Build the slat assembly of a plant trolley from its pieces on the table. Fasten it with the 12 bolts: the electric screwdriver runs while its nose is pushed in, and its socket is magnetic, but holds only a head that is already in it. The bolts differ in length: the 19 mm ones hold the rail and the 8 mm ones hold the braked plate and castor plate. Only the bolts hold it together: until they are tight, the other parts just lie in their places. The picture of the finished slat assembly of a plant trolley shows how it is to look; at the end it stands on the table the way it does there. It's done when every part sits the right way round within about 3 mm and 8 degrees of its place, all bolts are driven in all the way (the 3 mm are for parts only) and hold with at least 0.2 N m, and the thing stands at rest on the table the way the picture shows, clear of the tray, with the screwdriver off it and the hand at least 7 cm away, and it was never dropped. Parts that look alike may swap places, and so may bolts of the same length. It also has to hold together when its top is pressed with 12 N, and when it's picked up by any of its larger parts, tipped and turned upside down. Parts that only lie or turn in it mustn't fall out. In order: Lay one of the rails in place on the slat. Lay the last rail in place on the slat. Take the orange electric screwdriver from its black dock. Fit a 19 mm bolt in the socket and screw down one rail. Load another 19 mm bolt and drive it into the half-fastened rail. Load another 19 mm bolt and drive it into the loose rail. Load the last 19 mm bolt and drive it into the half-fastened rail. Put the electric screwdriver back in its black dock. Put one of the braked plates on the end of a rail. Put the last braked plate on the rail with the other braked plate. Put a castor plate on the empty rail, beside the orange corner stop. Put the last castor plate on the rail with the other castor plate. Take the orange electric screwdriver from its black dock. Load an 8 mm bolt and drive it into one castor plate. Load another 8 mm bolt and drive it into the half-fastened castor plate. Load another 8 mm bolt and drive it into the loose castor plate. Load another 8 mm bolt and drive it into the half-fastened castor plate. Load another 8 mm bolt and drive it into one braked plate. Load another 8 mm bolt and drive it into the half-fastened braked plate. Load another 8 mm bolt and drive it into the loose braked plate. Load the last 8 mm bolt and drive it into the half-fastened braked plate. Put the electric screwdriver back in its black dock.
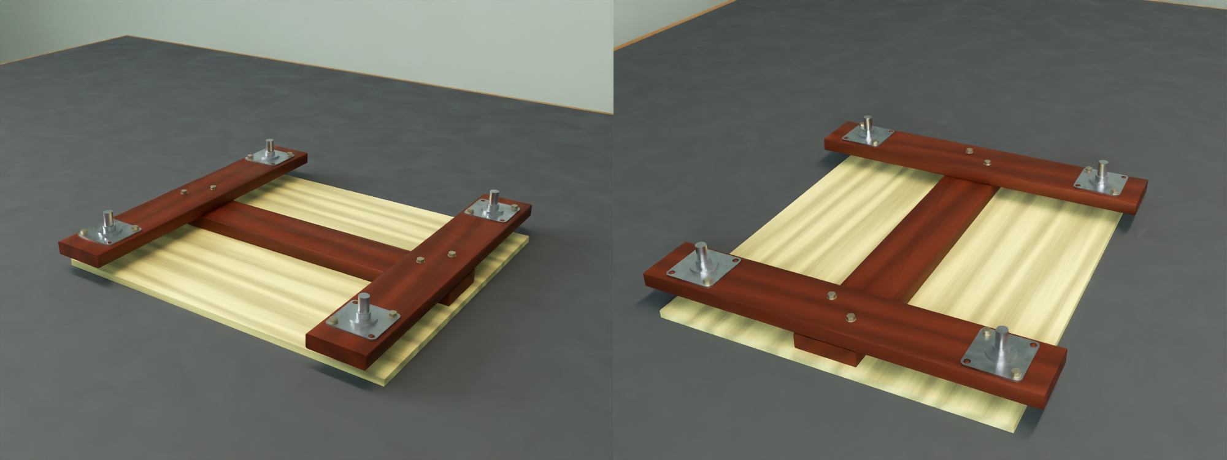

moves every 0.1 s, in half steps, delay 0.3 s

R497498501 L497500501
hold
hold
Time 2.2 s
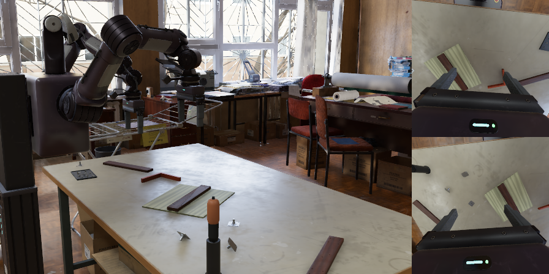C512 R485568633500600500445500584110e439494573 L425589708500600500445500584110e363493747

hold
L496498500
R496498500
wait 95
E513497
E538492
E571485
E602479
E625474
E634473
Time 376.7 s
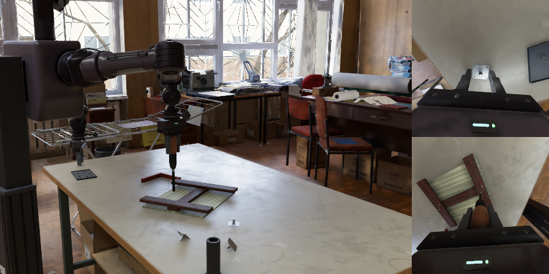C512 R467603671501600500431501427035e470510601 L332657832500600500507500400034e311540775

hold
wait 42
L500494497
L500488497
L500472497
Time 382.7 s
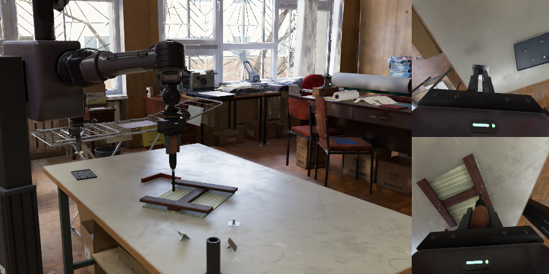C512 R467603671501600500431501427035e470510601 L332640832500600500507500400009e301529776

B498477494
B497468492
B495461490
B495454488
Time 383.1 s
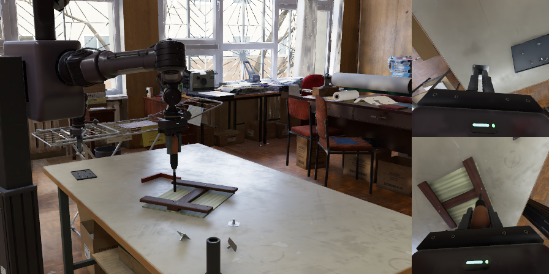C512 R469603668502600500431501428035e472510598 L335640829500600500506500400009e304529774

B494448487
B494443486
B493440484
B493437483
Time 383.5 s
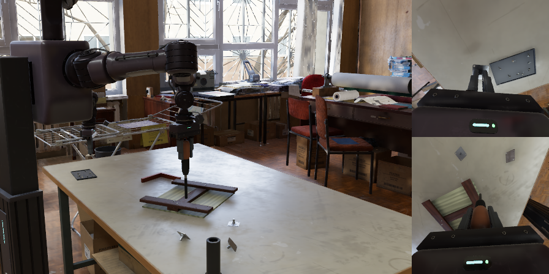C512 R482603648501600500428501430035e480511581 L353639814500600500503500400009e318529762

B493436483
B493435483
B492436483
B492438484
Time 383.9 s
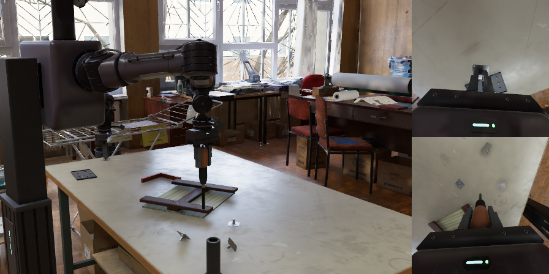C512 R498603620501600500425501434035e494511553 L378640792500600500498500400009e340529741

B493441485
B494445486
B495451487
B496457489
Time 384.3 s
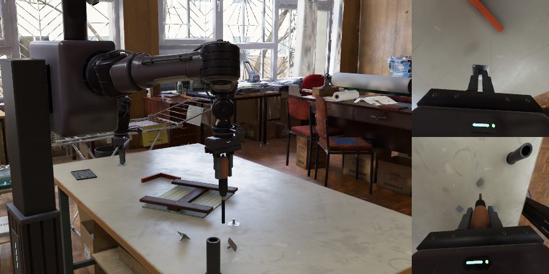C512 R512603593501600500422501437035e506510523 L400639770500600500493500400009e362529719

B496464491
B497472493
B498480495
B499489497
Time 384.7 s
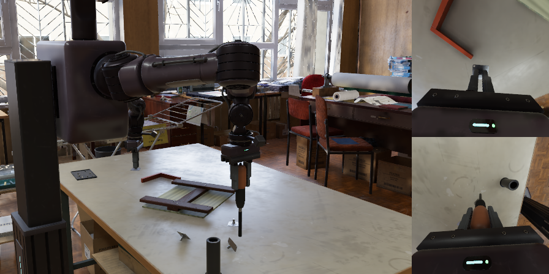C512 R525603565501600500419501441035e514510499 L420639748500600500489500401009e379529700

hold
hold
hold
hold
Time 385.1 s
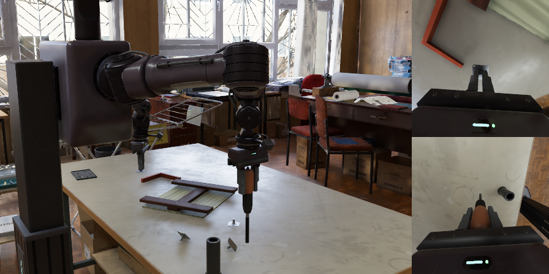C512 R528603557501600500419501442035e518510489 L426639741500600500487500401009e386529692

hold
hold
hold
R498498499
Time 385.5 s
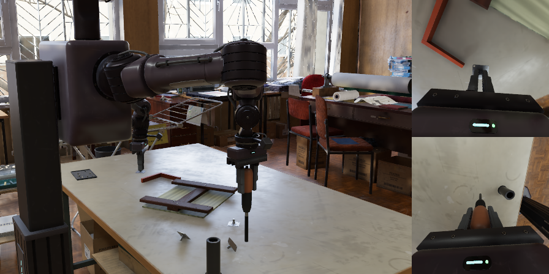C512 R528603558501600500419501442035e518510489 L426640742500600500487500401009e385529692

hold
hold
hold
hold
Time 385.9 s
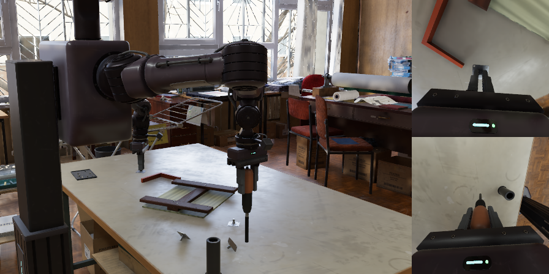C512 R528603558501600500419501442035e518510489 L426639741500600500487500401009e385529692

L500498493
L502498482500502500500
L506498466500506500500
L512498446500508500500
L514500428500510500500
